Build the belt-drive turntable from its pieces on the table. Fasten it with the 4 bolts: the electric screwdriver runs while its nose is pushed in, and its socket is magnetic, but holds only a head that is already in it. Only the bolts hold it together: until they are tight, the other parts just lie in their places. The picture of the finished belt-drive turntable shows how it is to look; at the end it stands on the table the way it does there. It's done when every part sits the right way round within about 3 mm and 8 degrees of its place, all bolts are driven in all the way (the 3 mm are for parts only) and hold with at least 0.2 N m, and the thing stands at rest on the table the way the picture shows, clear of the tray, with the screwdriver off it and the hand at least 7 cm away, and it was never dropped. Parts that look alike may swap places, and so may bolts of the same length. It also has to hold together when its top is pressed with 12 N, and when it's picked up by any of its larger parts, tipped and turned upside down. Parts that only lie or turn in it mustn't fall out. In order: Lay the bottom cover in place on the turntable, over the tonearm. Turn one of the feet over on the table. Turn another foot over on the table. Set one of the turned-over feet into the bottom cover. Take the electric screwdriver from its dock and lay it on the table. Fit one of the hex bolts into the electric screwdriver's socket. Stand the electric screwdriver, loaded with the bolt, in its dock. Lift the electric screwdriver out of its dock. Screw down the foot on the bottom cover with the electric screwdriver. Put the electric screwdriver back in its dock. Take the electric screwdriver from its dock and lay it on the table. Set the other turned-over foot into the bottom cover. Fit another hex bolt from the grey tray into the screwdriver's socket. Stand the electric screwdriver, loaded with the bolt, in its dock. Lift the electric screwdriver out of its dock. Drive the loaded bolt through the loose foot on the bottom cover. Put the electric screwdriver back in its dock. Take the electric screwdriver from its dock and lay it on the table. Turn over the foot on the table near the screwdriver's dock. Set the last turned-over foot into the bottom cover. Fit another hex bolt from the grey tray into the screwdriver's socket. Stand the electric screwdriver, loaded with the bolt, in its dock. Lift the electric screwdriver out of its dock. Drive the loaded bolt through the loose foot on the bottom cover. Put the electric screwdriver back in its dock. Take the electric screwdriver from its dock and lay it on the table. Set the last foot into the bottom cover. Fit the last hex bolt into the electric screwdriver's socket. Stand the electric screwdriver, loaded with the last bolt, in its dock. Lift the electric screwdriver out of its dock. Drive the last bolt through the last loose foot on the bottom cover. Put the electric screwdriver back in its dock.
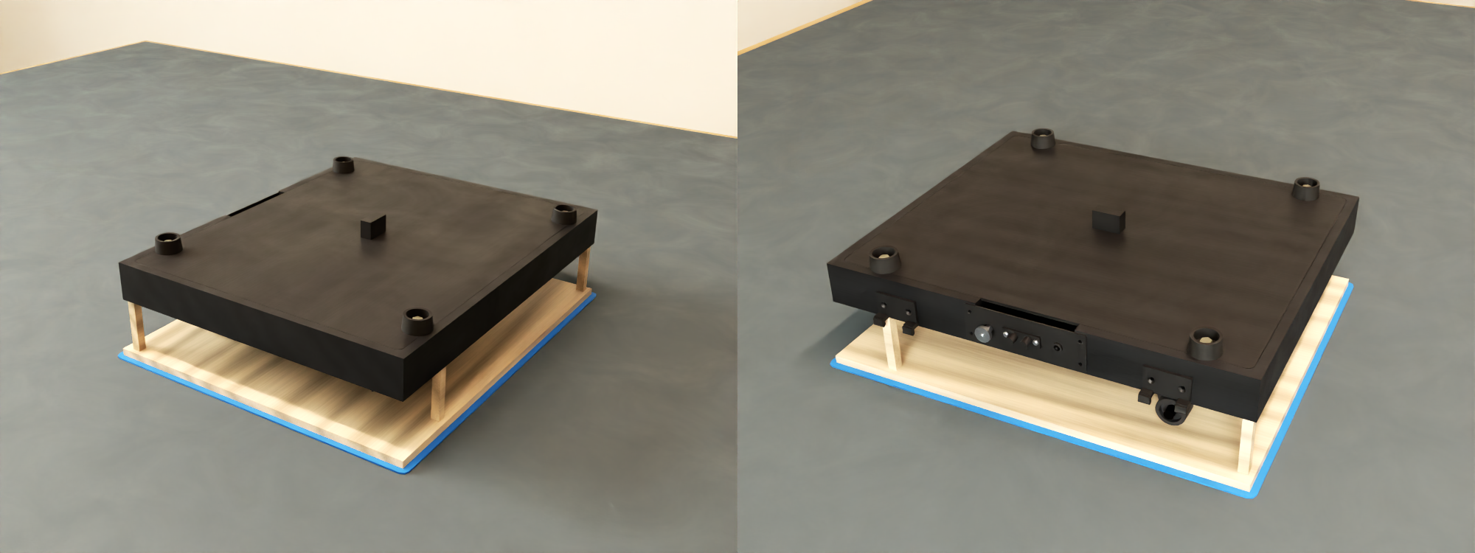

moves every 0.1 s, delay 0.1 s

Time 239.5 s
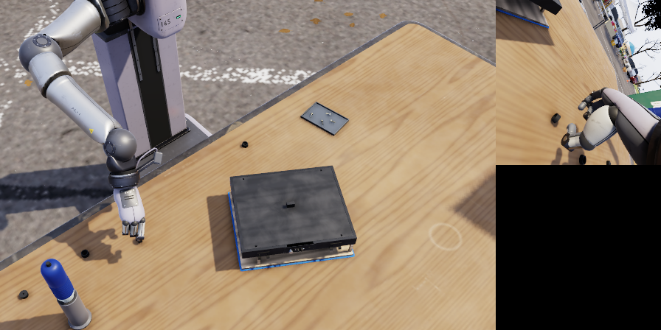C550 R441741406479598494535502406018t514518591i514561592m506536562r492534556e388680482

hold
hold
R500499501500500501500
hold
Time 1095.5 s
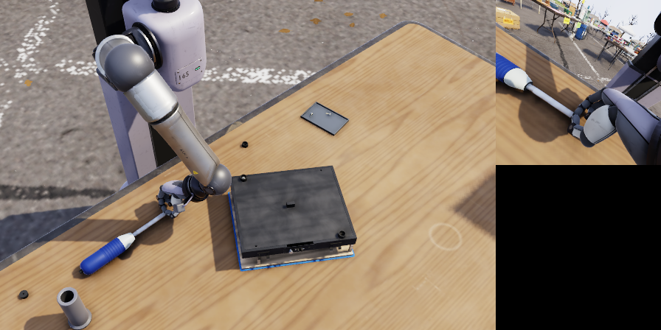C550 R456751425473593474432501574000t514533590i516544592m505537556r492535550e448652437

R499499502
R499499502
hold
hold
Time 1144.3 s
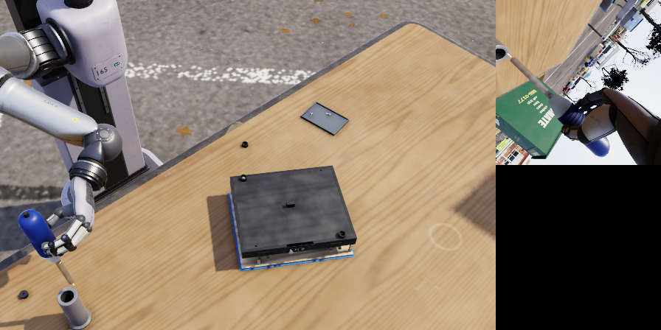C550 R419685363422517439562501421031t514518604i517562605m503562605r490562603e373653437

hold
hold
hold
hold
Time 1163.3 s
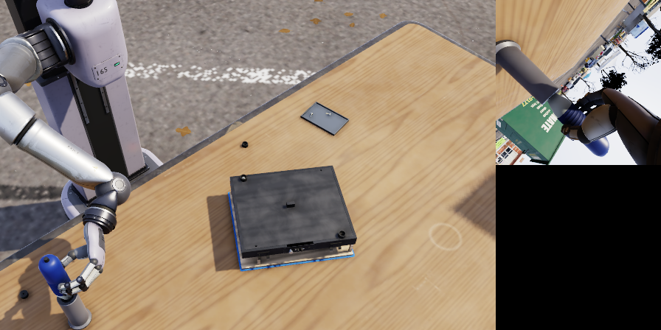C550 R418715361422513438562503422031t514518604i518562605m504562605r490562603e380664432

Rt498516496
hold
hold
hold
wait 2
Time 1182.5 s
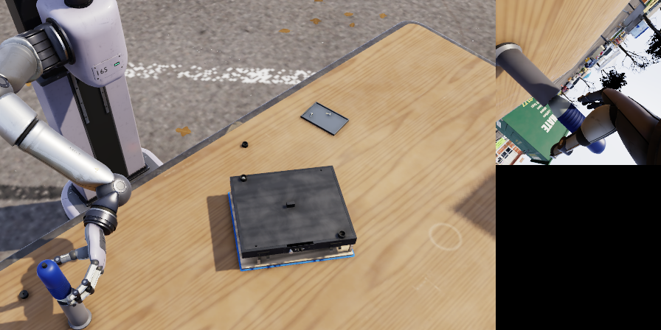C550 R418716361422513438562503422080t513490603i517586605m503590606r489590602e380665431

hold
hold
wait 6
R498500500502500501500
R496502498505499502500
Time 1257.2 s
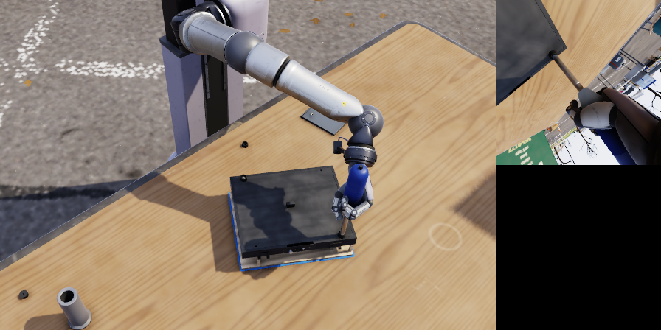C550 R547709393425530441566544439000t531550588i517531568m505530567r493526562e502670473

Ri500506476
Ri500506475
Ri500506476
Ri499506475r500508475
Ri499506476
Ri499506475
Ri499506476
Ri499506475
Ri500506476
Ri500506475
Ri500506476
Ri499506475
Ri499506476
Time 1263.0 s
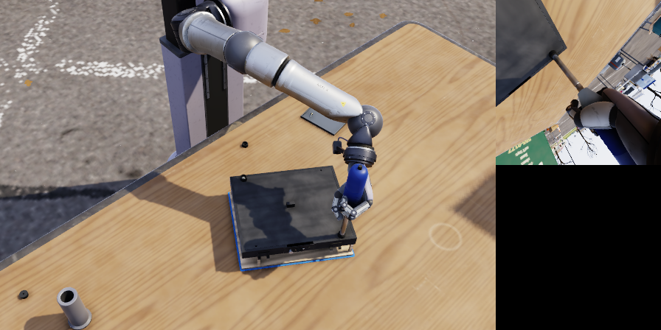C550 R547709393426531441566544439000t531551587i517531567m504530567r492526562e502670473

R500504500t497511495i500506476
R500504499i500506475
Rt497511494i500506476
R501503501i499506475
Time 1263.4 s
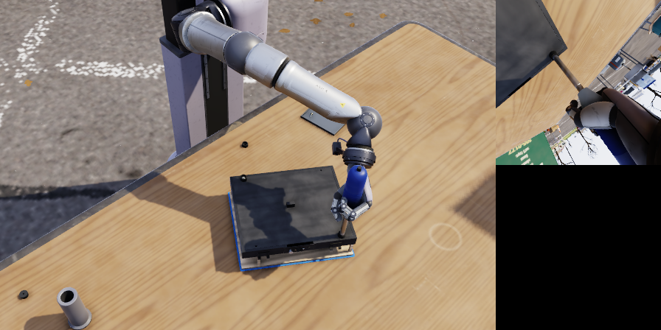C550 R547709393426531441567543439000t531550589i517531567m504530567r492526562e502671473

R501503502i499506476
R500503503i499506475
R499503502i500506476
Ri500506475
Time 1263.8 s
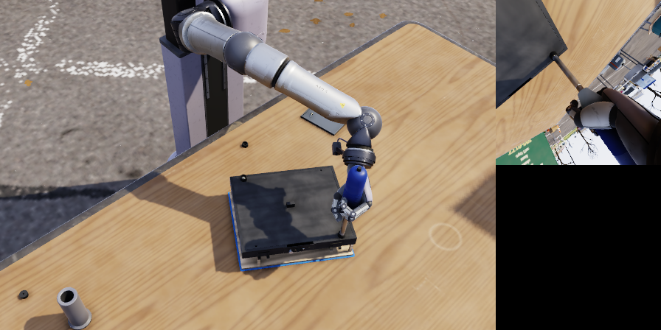C550 R547710393426531441567543439000t531550588i517531567m504530567r492526562e502670473

R499503500i500506476
R499503499i499506475
R500503499i499506476
Ri499506475
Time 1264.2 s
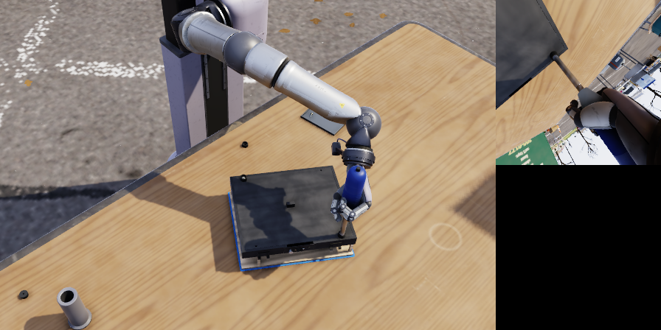C550 R547710393426531441567543439000t531550588i517531567m504530567r492526562e502671472

R501502501i499506476
Ri499506475
Ri500506476
R500502501i500506475
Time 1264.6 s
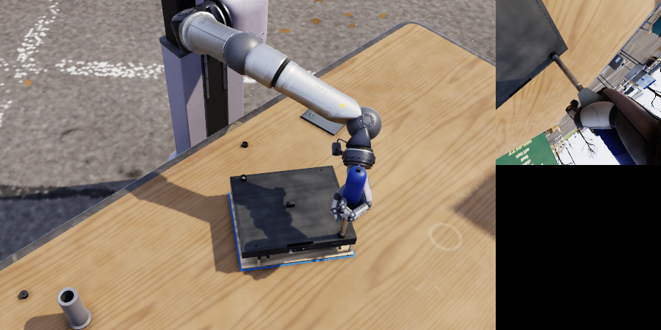C550 R547710393426531441567543439000t531550588i517531567m504530567r492526562e502671473

Ri500506476
Ri499506475
Ri499506476
Ri499506475
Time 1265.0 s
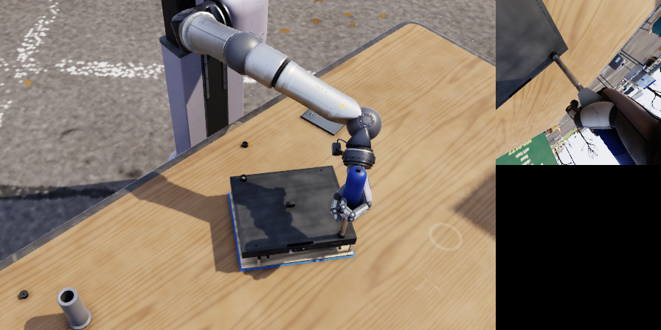C550 R547710393426531441567543439000t531550588i517531567m504530567r492526562e502671473

Ri500506476
Ri500506475
Ri500506476
Ri499506475
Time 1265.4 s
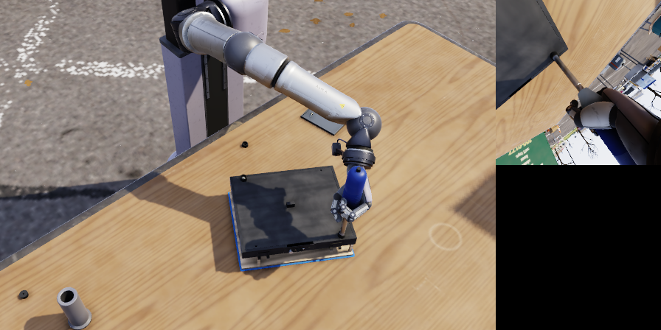C550 R547710393426531441567543439000t531550588i517531567m504530567r492526562e502671473

Ri499506476
Ri499506475
Ri500506476
Ri500506475
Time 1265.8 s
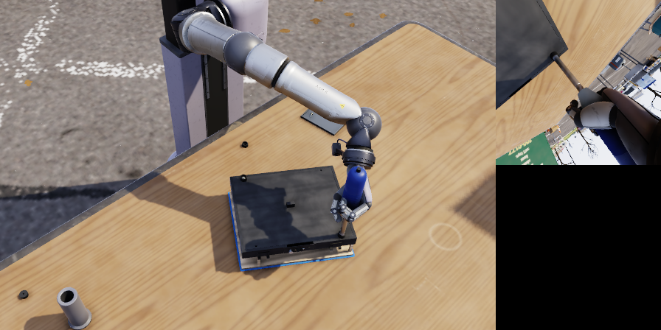C550 R547710393426531441567543439000t531550588i517531567m504530567r492526562e502671473

Ri500506476
Ri499506475
Ri499506476
Ri499506475
Ri500506476
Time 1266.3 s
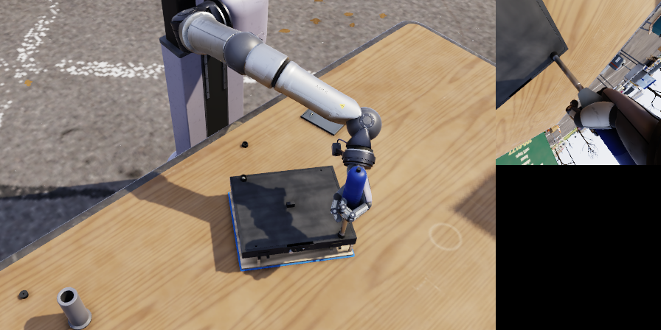C550 R547710393426531441567543439000t531550588i517531567m504530567r492526562e502671473

Ri500506475
Ri500506476
Ri499506475
Ri499506476
Ri499506475
Ri500506476
Ri500506475
Ri500506476
Ri499506475
Ri499506476
Ri499506475
Ri499506476
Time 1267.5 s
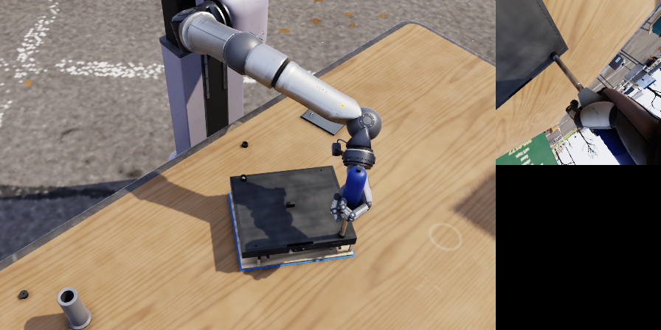C550 R547710393426531441567543439000t531550588i517531567m504530567r492526562e502671473

Ri499506475
Ri500506476m501505475
R500502500i500506475
R500503500i500506476
Ri499506475
R500504500i499506476
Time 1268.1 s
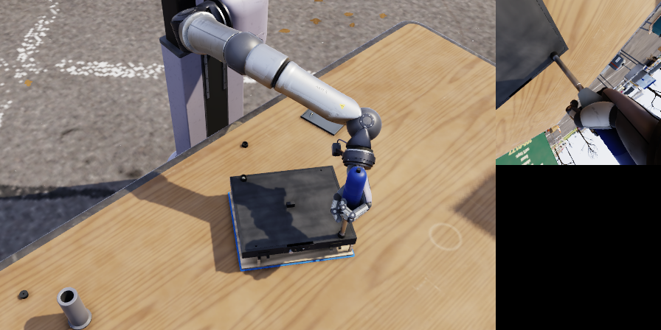C550 R547710393426531441567543439000t531550588i517531567m505530567r492526562e502671472

R499504500i499506475
R499505500i500506476
R499505500i500506475
R499505500i500506476
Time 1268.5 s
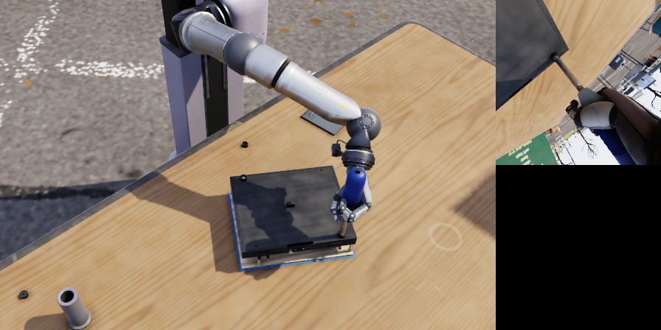C550 R547711393426532441567543440000t531550588i517531567m505530567r492526562e502671472

R499506500i499506475
Ri499506476
Ri499506475
R499506499i500506476
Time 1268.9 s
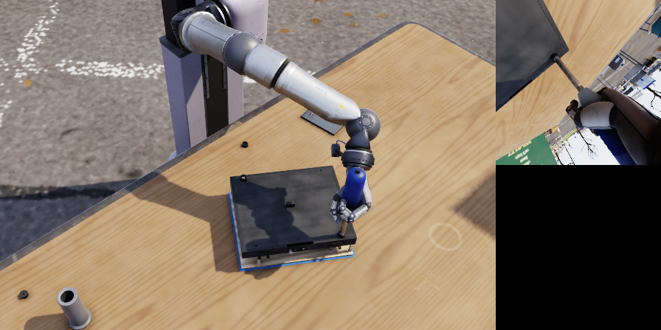C550 R547711393426532440567543440000t531550588i516531567m505530567r492526562e502671472

Ri500506475r500508475
R499506500i500506476
Ri500506475
Ri500506476
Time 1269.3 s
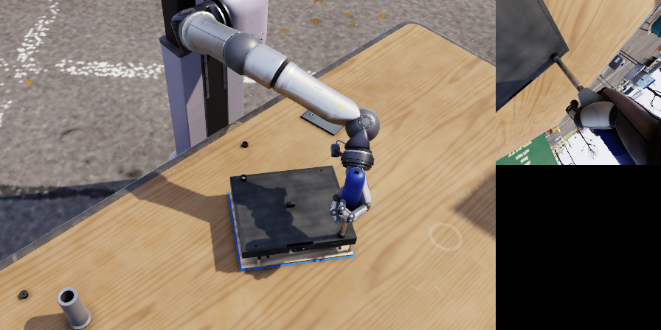C550 R546711393426532441567543440000t531550588i517531567m505530567r492526562e502671472

Ri500506475
Ri500506476
Ri500506475
Ri500506476
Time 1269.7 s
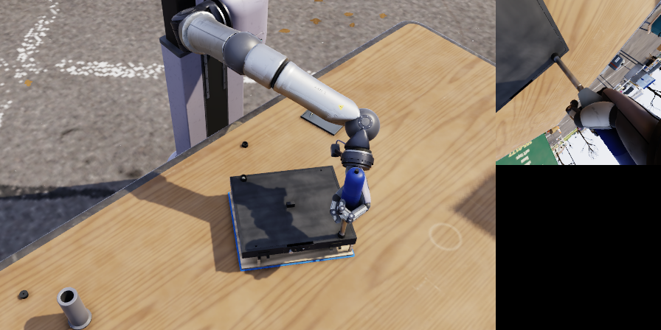C550 R546711393426532441567543440000t531550588i517531567m505530567r492526562e502671472

Ri499506475
Ri499506476
Ri499506475
Ri500506476
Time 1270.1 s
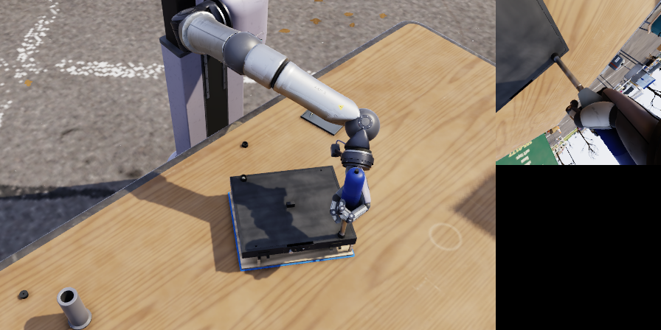C550 R546711393426532441567543439000t531550588i517531567m505530567r492526562e502671472

Ri500506475
Ri500506476
Ri499506475
Ri500506476
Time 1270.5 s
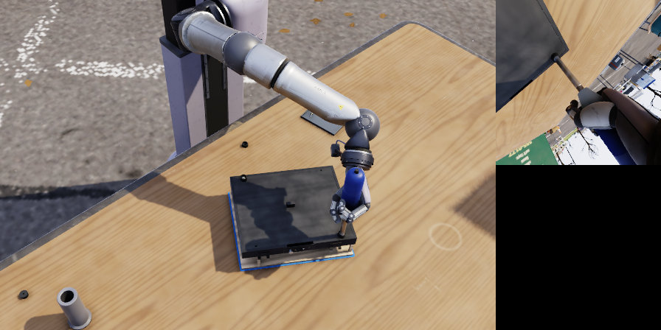C550 R546711393426532441567543440000t531550588i517531567m505530567r492526562e502671472

Ri499506475
Ri500506476
Ri500506475
Ri500506476
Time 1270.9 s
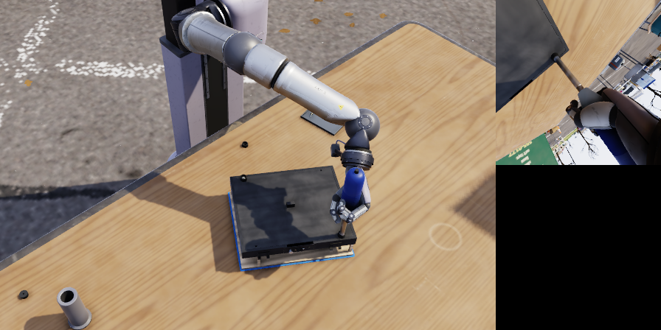C550 R546711393426532441567543439000t531550588i517531567m505530567r492526562e502671472

Ri499506475
Ri499506476
Ri499506475
Ri500506476
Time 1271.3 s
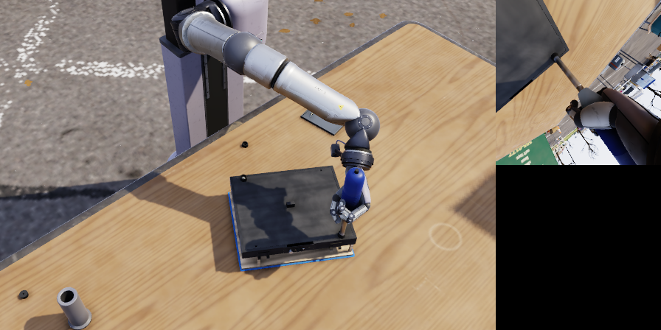C550 R546711393426532441567543439000t531550588i516531567m505530567r492526562e502671472

Ri500506475
Ri500506476
Ri500506475
Ri500506476
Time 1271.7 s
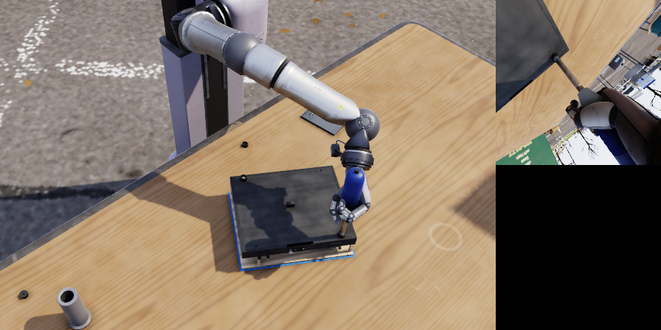C550 R546711393426532441567543440000t531550588i517531567m505530567r492526562e502671472

Ri499506475
Ri499506476
Ri499506475
Ri500506476r501508476
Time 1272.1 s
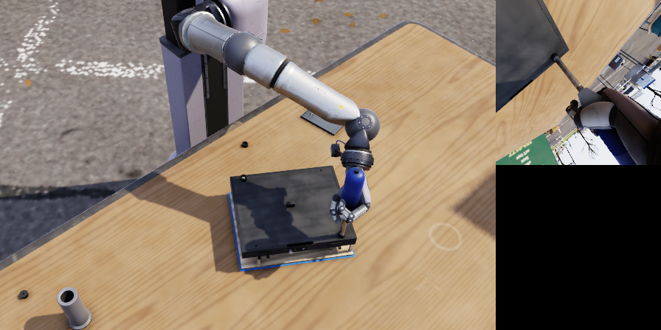C550 R546711393426532441567543439000t531550588i516531567m505530567r492526562e502671472

Ri500506475r501508475
Ri500506476
Ri499506475
Ri500506476
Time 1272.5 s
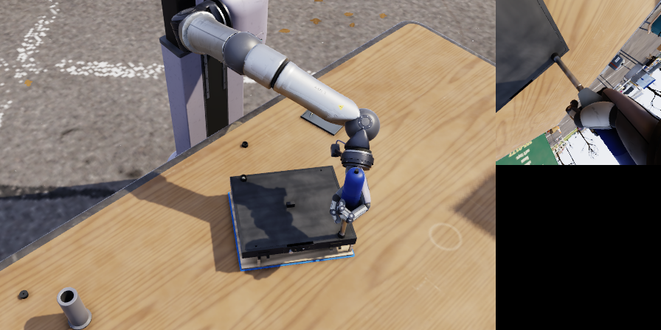C550 R546711393426532441567543439000t531550588i517531567m505530567r493526562e502671472

Ri499506475
Ri500506476
Ri499506475
Ri500506476
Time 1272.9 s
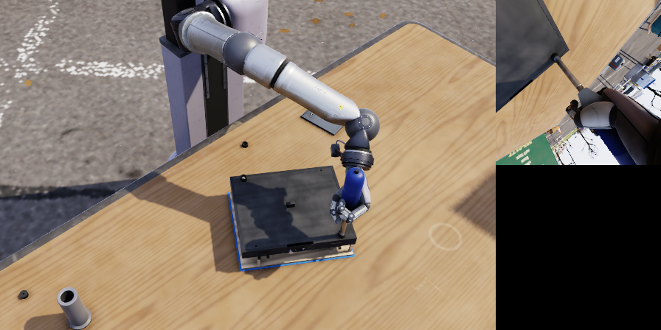C550 R546711393426532441567543439000t531550588i517531567m505530567r493526562e502671472

Ri500506475r500508475
Ri500506476
R500505500i499506475
R501503500i499506476
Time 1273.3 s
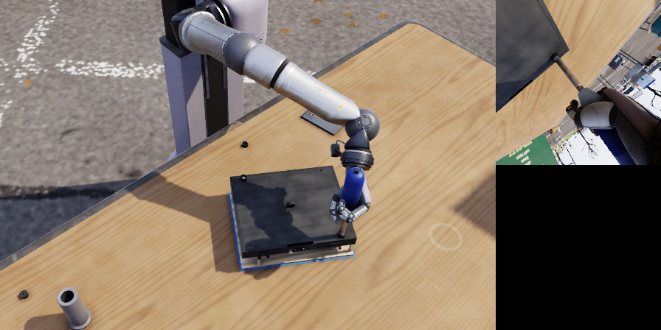C550 R546711393426532441567543440000t531550588i517531567m505530567r492526562e502671472

R501501500i499506475
R502499501i500506476
R502496502i500506475
R503494502i500506476
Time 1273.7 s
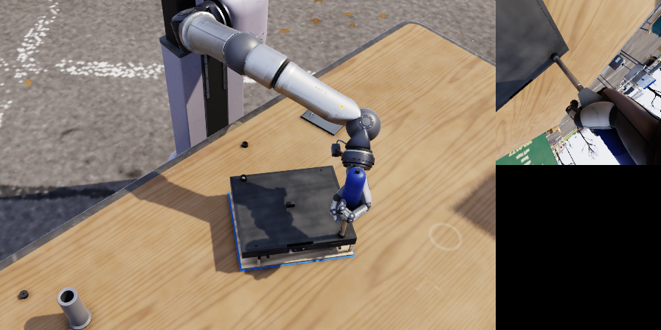C550 R547711393426532441567543440000t531550588i517531567m505530567r492526562e502671473

R502492502i499506475
R502490502i500506476
R502486503i499506475
R502482504i500506476
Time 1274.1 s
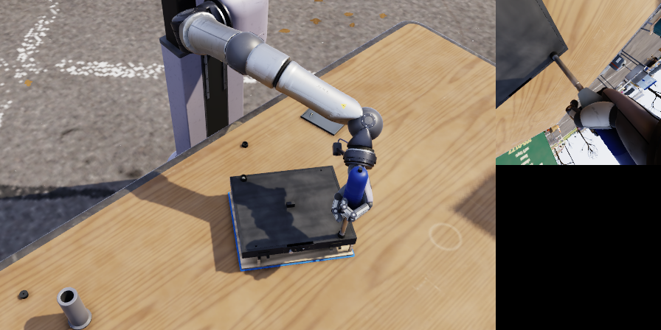C550 R547709393425530441566544439000t531550588i517531567m505530567r492526562e503670473

R503482505i499506475
R503486504i500506476
R503489503i500506475
Ri500506476
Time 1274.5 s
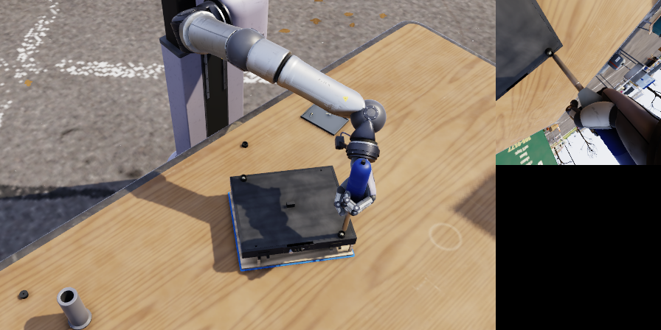C550 R548705394425530441566544439000t531550588i517531567m505530567r492526562e503669474

R501495503i499506475
Ri499506476
Ri499506475
Ri500506476
Ri500506475
Ri500506476
Ri499506475
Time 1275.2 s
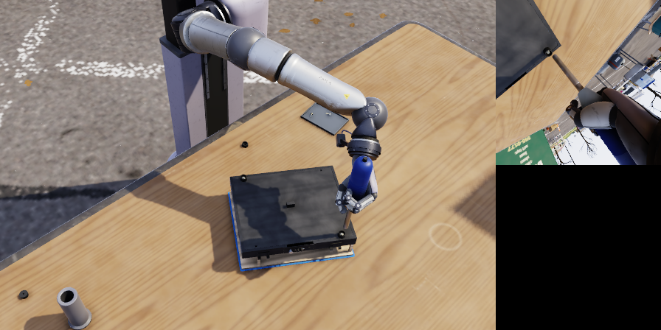C550 R548704394425530441566544439000t532551587i517531567m504530566r492526562e503668474

Ri499506476
Ri499506475
Ri500506476
Ri500506475
Ri500506476
Ri499506475
Ri499506476
Ri499506475
Ri500506476
Ri500506475
Rt498511494i500506476
Ri499506475
Ri499506476
Ri499506475
Rt497511493i500506476
Ri500506475
Ri500506476
Ri499506475
Ri499506476
Ri499506475
Ri500506476
Ri500506475
Ri500506476
Ri499506475
Ri499506476
Ri499506475
Ri500506476
Ri500506475
Ri500506476m500505475
Ri499506475
Ri499506476
Rt497511494i499506475
Ri500506476
Rt496511494i500506475m501505475
Ri500506476
Ri499506475
Ri499506476
Rt497511494i499506475
Ri500506476
Ri500506475
Ri500506476
Ri499506475
Ri499506476
Ri499506475
Ri500506476
Ri500506475r501508475
Ri500506476
Ri500506475m501505475
Ri500506476
Ri499506475
Ri499506476
Ri499506475
Ri500506476
Rt498511494i500506475r500508475
R500496502i500506476
R500492502i499506475
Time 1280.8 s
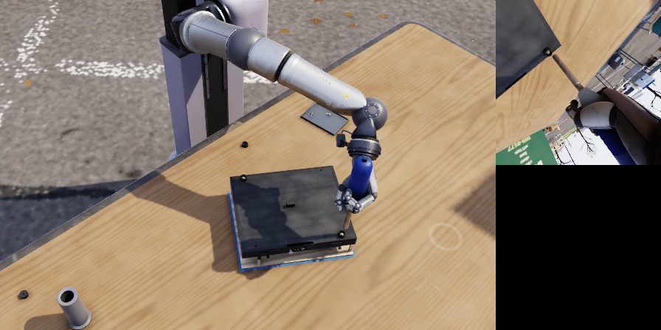C550 R548704394425530441566544439000t532550588i517531567m505530566r493526562e503668474

R500487502i499506476
R501482503t497511493i499506475
R501480503i500506476
R501481503i500506475
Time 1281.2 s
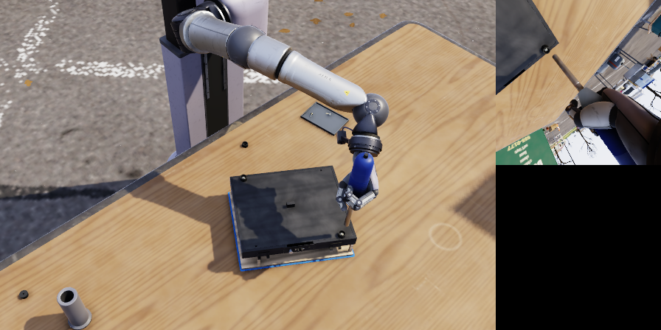C550 R548700394425530441566544439000t532550588i517531567m505530566r492526562e504667475

R500485502i500506476
Ri499506475
Ri499506476
Ri499506475
